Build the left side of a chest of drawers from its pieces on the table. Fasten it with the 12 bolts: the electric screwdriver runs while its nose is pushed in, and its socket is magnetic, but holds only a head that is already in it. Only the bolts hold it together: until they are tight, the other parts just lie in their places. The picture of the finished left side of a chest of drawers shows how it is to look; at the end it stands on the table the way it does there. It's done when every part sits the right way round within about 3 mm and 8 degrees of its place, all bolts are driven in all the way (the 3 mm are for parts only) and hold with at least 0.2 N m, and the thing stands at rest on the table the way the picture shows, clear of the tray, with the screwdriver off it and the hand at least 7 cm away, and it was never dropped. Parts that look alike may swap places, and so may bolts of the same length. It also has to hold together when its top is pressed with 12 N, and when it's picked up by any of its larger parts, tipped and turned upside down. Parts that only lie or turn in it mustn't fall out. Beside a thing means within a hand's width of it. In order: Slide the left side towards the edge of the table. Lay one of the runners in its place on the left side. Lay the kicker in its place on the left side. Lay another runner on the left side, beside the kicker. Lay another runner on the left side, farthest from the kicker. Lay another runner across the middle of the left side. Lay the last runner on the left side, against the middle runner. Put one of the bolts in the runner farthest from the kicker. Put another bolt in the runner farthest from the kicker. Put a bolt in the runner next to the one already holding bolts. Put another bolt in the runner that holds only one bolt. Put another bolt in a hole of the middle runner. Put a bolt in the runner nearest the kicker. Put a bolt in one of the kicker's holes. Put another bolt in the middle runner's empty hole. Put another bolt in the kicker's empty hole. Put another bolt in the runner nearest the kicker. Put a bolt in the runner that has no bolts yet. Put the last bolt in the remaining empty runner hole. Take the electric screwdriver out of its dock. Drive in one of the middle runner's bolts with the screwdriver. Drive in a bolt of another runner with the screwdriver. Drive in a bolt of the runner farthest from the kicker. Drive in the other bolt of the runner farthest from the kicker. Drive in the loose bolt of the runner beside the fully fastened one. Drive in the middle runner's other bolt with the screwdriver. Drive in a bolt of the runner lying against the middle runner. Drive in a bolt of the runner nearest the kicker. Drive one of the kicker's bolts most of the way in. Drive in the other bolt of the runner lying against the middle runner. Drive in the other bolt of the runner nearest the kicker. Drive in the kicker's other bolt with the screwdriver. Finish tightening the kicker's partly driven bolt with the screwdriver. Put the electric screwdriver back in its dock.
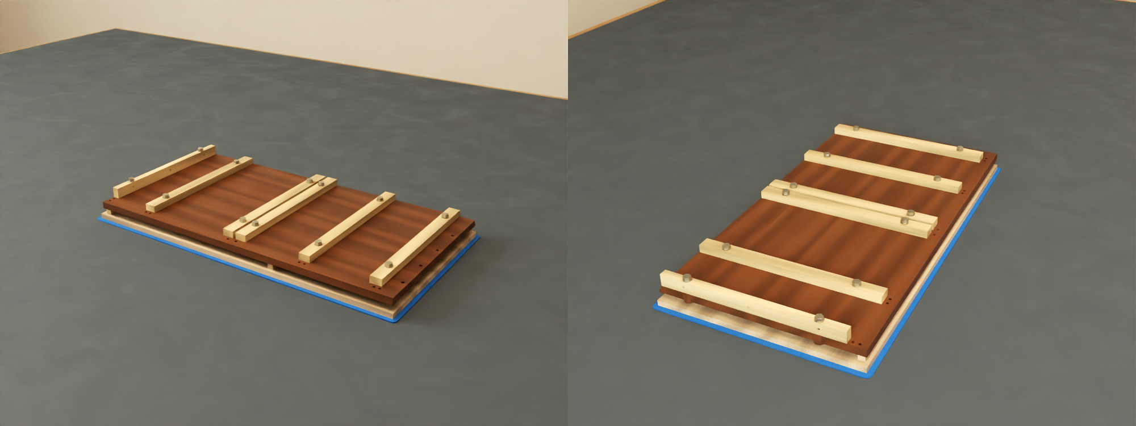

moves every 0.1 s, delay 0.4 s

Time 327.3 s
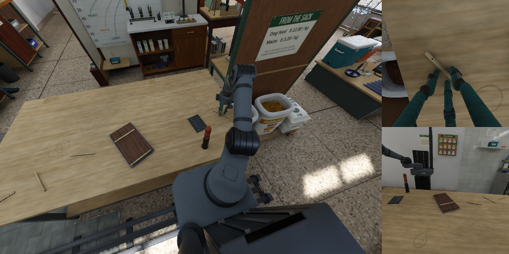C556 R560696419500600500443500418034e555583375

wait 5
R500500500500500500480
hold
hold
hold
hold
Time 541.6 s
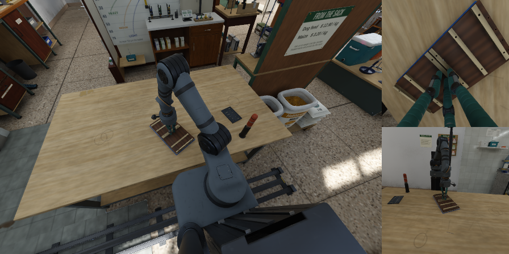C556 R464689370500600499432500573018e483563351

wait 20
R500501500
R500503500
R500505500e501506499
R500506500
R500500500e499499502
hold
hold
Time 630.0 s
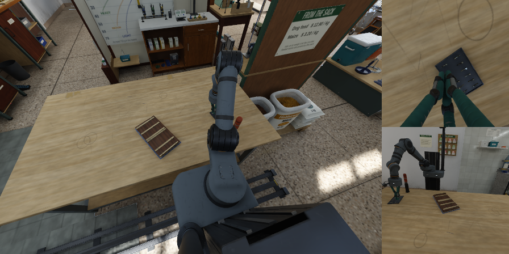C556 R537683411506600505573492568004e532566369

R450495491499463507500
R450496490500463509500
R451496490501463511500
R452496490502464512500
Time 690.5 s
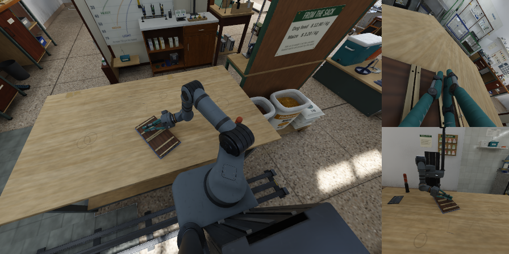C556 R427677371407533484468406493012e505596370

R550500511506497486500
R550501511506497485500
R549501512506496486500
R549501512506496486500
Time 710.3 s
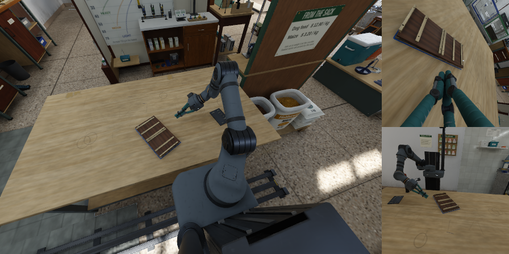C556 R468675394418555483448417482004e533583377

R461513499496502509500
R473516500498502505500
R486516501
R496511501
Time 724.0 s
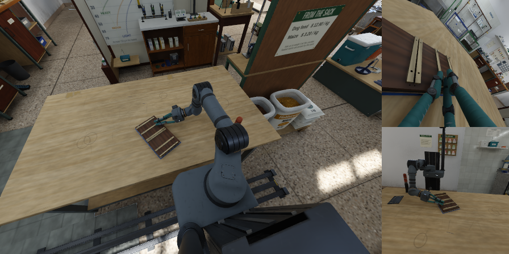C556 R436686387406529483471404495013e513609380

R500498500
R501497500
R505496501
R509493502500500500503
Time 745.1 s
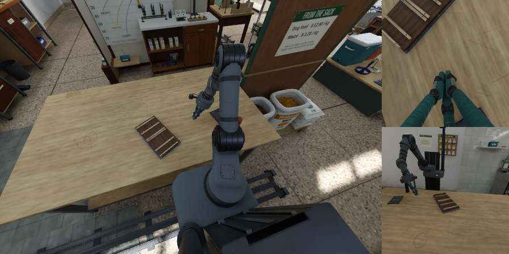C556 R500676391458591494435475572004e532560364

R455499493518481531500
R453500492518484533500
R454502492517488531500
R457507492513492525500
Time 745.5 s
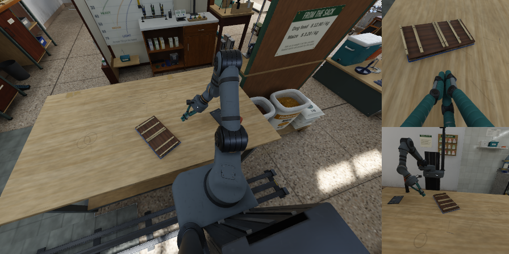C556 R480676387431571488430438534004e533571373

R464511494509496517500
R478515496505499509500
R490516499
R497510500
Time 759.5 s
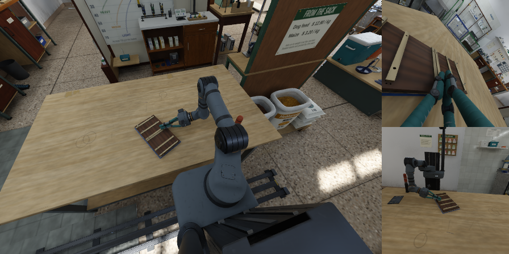C556 R447683376406529483471404494004e519603382

hold
hold
hold
hold
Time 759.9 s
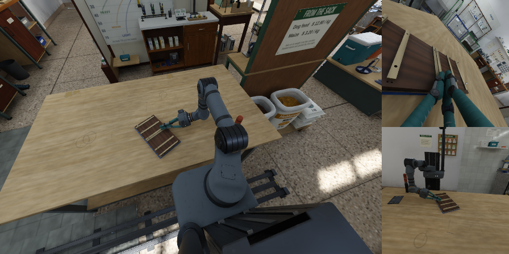C556 R447684376406529483472404495004e519604382

hold
hold
hold
hold
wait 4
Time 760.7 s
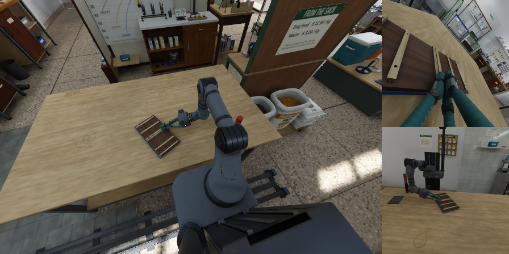C556 R447684376406529483472404495004e519604382

hold
hold
hold
hold
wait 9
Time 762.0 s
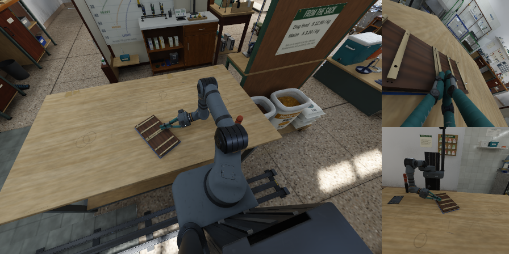C556 R447684376406529483472404495004e519604382

hold
hold
hold
hold
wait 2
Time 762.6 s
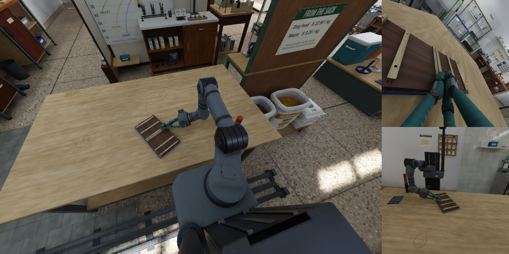C556 R447684376406529483471404495004e519604382

hold
hold
hold
hold
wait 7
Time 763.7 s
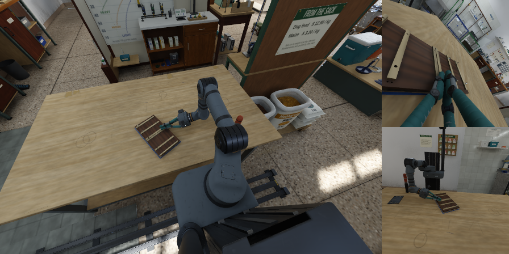C556 R447684376406529483471404495004e519604382

hold
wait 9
R500500500
R500500500500500499514
R499499500500500500503
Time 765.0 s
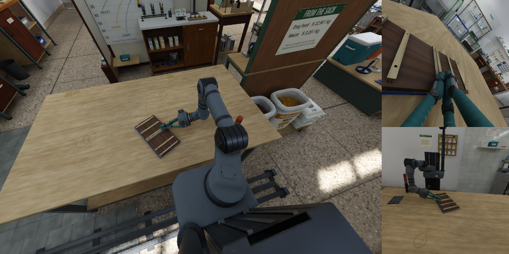C556 R447684376406529483471404495004e519604382

R499499500500500500507
hold
R500500500500500500504
R501499500
R501499500
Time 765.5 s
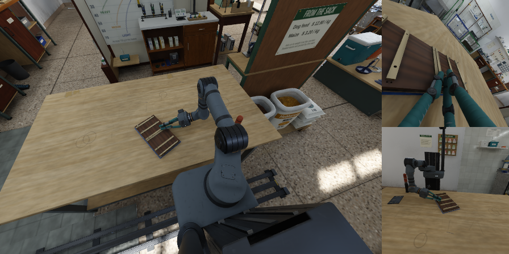C556 R447683376406529483471404495009e519603382

R501498500
R502497500
R505495501
R508493501500500500503
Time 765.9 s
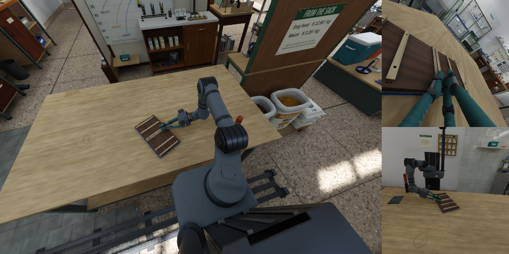C556 R447683376406529483471404495013e519603382

R510488502500500500503
R513484503499500498503
R522485508496501492496
R532487512492504485500
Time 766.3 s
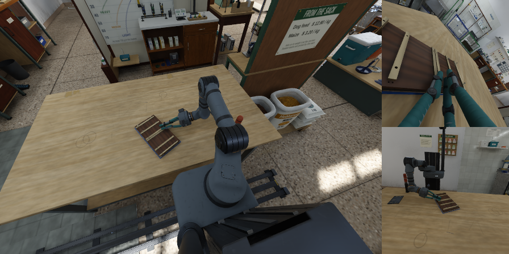C556 R450681376406529484471404495014e521601381

R542492515486509476500
R546496515483513470500
R547499515482517468500
R546501515482520469500
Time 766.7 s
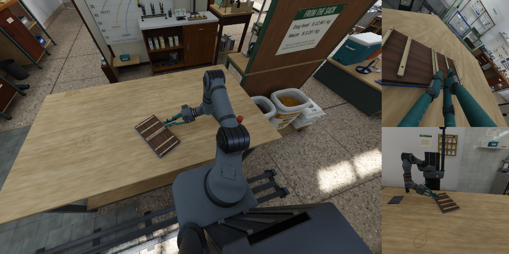C556 R459675379409539484460408501011e528588379

R546502516482524470500
R546503516484527471500
R546503516486530474500
R545502516487532476500
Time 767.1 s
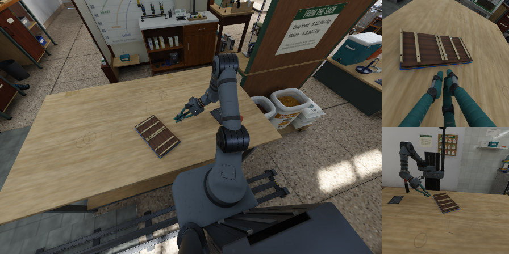C556 R479674385431571489430438536012e532567370

R545502516489534478500
R543503516491535479500
R543503515492537481500
R544503515494538483500
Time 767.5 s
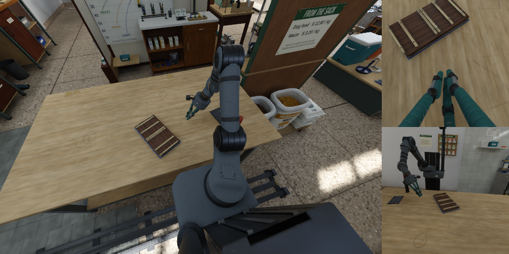C556 R501674393461592496443480580012e532559363

R544503515496539486500
R543502514497540487500
R541502513498540489500
R540502513500541490500
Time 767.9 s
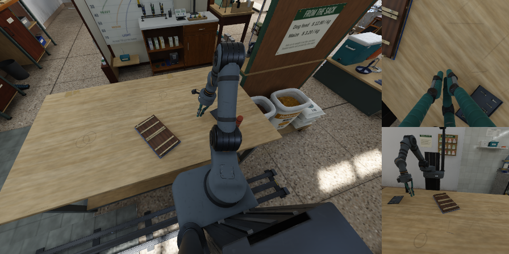C556 R518675398482598500484497599012e531557361

R540503513501541492500
R540504513502540494500
R540504513502536496500
R536505513502529497500
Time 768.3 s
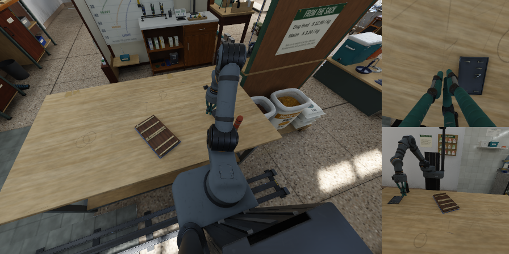C556 R536676404497600503543499590012e533558363

R528507510501517498500
R518508506
R509505503
R503501501501500499500
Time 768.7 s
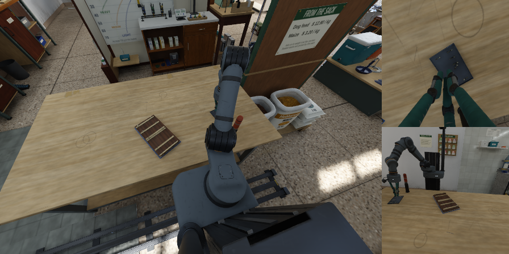C556 R554678410505600504584493554012e539563366

hold
hold
hold
hold
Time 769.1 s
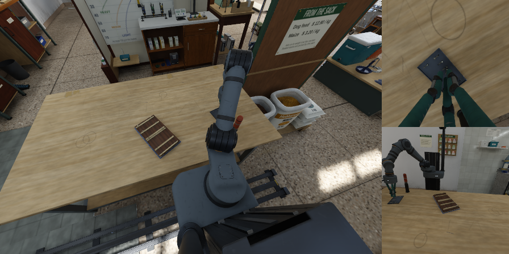C556 R557680411506600504585493552012e542565367

hold
hold
hold
hold
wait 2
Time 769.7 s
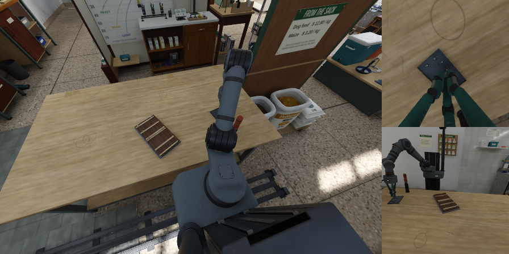C556 R557680411506600505585492552012e542565367

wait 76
R500502501
R501506502500501500500
R502511503
R503515504500501500500
R503516503
R502513502
R500508500
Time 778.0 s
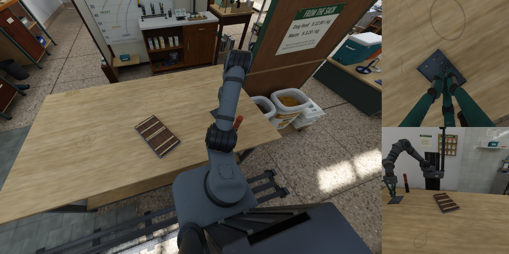C556 R558683412506600504585492551012e542567368

hold
hold
hold
hold
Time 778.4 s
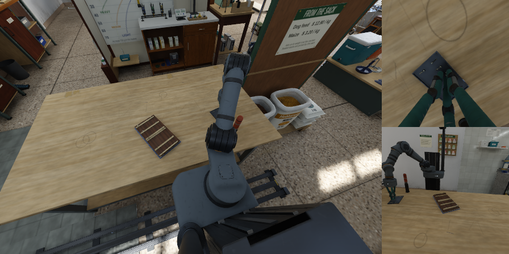C556 R558688413506600504586492551012e543571371

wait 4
R500501501
R501503502
R501504502
R500503501
R500501500
hold
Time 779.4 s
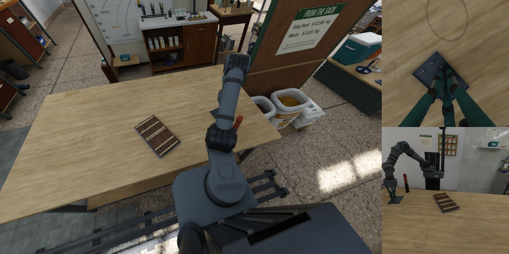C556 R558688413506600504586492551012e543571371

hold
hold
hold
hold
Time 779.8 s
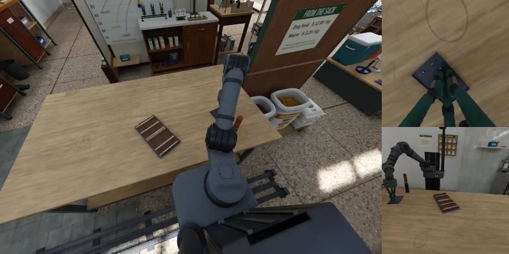C556 R559688413506600505586492551012e543571372

hold
hold
hold
hold
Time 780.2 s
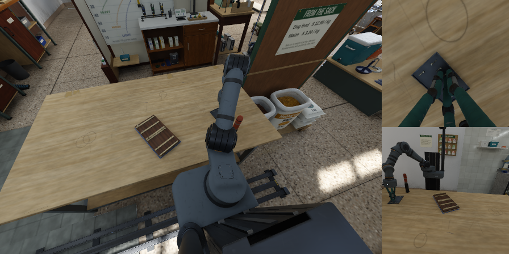C556 R559688413506600505586492551012e543571372

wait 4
R500500500
R500496499
R499489498
R498483496
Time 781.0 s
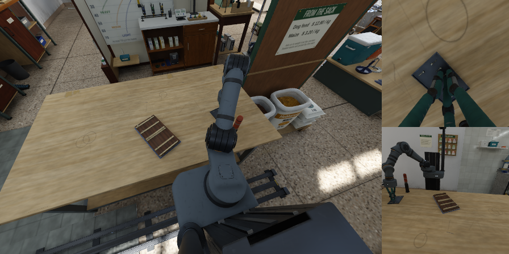C556 R559688413506600505586492551012e543571372

R496483495
R496487495
R497492496499501500500
hold
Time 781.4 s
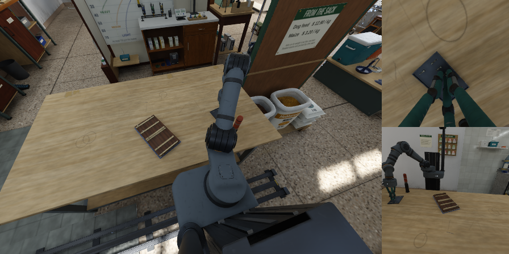C556 R558685413506600505586492551012e543568369

hold
hold
hold
hold
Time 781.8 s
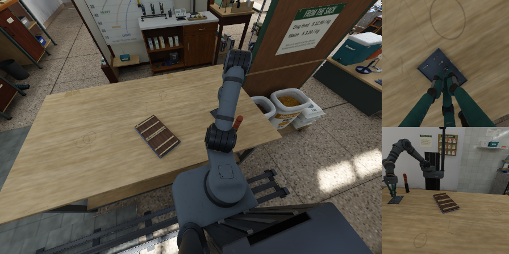C556 R557680411506600504586492550012e541565367

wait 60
R501503502
R502506504
R504512505
R504517505
R503516504
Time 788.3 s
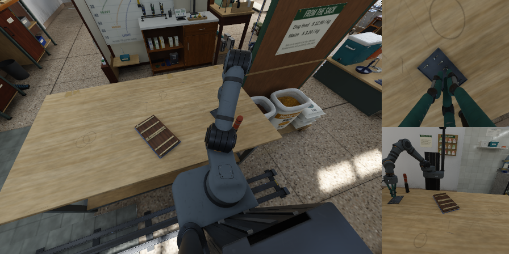C556 R557681411506600504586492550012e542566368

R502512502
R501506501
R500502500
hold
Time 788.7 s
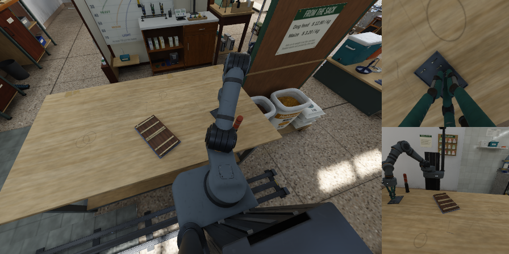C556 R558687413506600503586493550012e543571371

hold
hold
hold
hold
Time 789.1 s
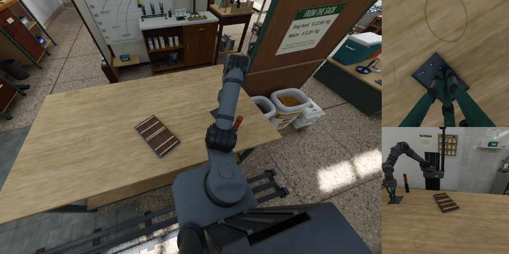C556 R559688413506600504586492550012e543572372

hold
hold
R500503500
R500504500
R500500500
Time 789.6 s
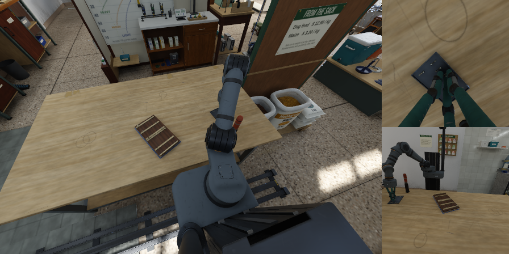C556 R559688413506600504586492550012e543572372

hold
hold
hold
hold
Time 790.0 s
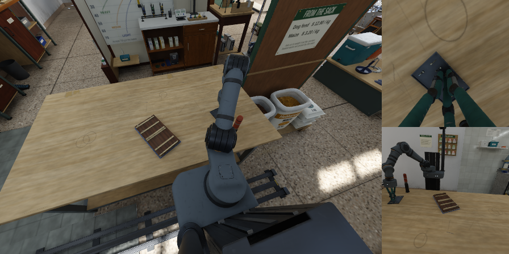C556 R559688413506600504586492550012e543572372

hold
hold
hold
hold
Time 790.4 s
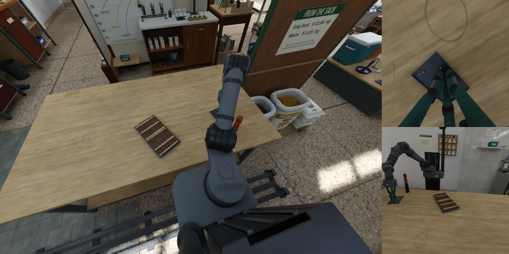C556 R559688413506600504586492550012e543572372

hold
hold
hold
hold
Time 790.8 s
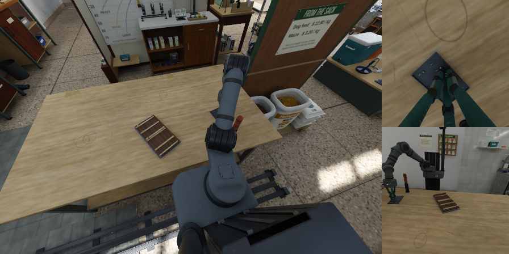C556 R559688413506600504586492550012e543572372

hold
R500499500
R500496500
R500491499
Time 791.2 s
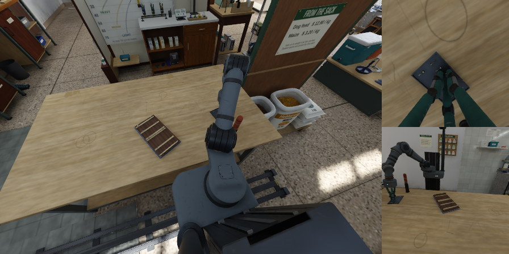C556 R559688413506600504586492550012e543572372

R498485497
R497483494
R496485494
R496490495
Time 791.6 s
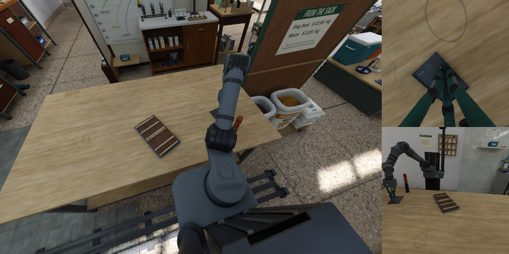C556 R559686413506600504586492550012e543570371

R497496497
hold
R500500500
hold
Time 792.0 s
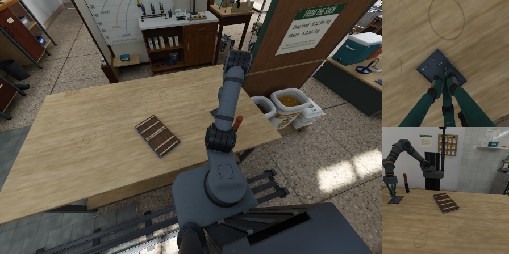C556 R557680411506600504586492550012e541565367

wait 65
R501500498
R503500495500501500500
R506500491
R507500489500501500500
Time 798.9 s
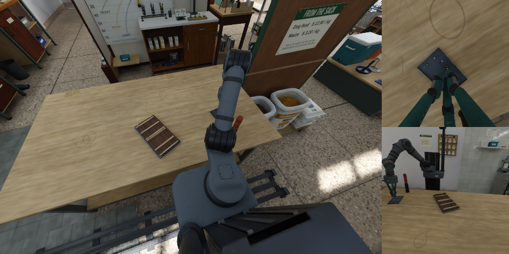C556 R557680411506600504586492550012e541565367

R507499491
R503499495
hold
R500501500
